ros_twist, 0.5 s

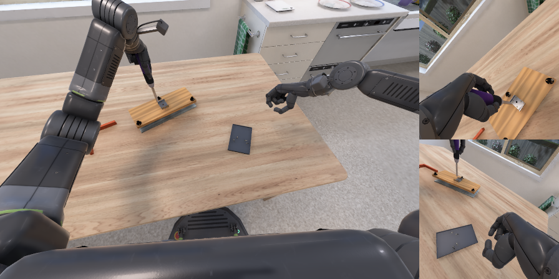R 482 -271 154, -13 28 -95, 87 49 2, 2, tips 17 35 106, 18 59 107, 6 43 74, -10 40 66, -22 39 60. L 634 206 224, -8 7 -99, -98 -19 6, 21, tips 23 -30 123, 24 -66 125, 5 -66 125, -10 -43 56, -22 -42 51. Base. Head -3 53. Camera 110 -6 555, 53 -3 -85, -6 -100 0

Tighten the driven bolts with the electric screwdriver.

right_twist: {linear: {x: 0.000, y: 0.000, z: 0.000}, angular: {x: 0.00, y: 0.00, z: 0.00}}
right_gripper: {position: 0.001}
right_thumb: {thumb_x: 0.000, thumb_y: 0.000, thumb_z: 0.000}
right_index: {index_x: 0.000, index_y: 0.000, index_z: 0.000}
right_middle: {middle_x: 0.000, middle_y: 0.000, middle_z: 0.000}
right_ring: {ring_x: 0.000, ring_y: 0.000, ring_z: 0.000}
right_little: {little_x: 0.000, little_y: 0.000, little_z: 0.000}
left_twist: {linear: {x: -0.001, y: -0.001, z: -0.002}, angular: {x: 0.00, y: 0.00, z: -0.02}}
left_gripper: {position: 0.006}
left_thumb: {thumb_x: 0.000, thumb_y: 0.000, thumb_z: 0.000}
left_index: {index_x: 0.000, index_y: 0.000, index_z: 0.000}
left_middle: {middle_x: 0.000, middle_y: 0.000, middle_z: 0.000}
left_ring: {ring_x: 0.000, ring_y: 0.000, ring_z: 0.000}
left_little: {little_x: 0.000, little_y: 0.000, little_z: 0.000}
cmd_vel: {linear: {x: 0.000, y: 0.000}, angular: {z: 0.000}}
head: {pan: 0.00, tilt: 0.00}
